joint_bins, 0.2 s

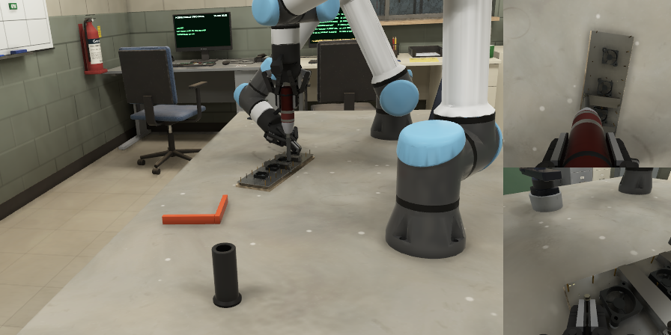R joints 1 26 117 90 55 23, 379 -144 36, -66 56 -50, 64 77 0, 2. L joints 36 3 107 110 90 -64, 377 20 214, 0 -1 -100, 98 -18 0, 36. Camera 209 1367 463, 19 -93 -31, -98 -18 -5

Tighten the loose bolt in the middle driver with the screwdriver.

128 128 128 128 128 128 2 128 129 131 132 128 128 80
